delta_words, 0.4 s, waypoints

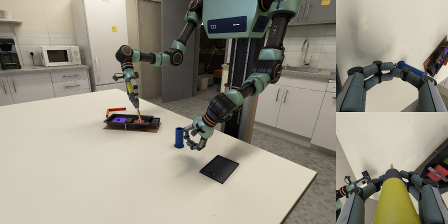R -163 254 881, 26 87 -43, -37 50 78, 28, tips 0 -22 145, 12 24 146, -12 21 146. L 88 398 687, -43 84 34, -61 -55 57, 0, tips 0 5 128, 12 -5 130, -12 -4 130. Base. Camera 1221, 0 35 94, 100 0 0

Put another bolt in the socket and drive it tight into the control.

R right 40 up 9 near 59 tipnear 7 ccw 7 tipright 2 close 15t500525489i500478492m500485495 L left 54 up 19 away 7 tipnear 7 cw 13 tipleft 16t500498499i500502499m500501500 B500500500
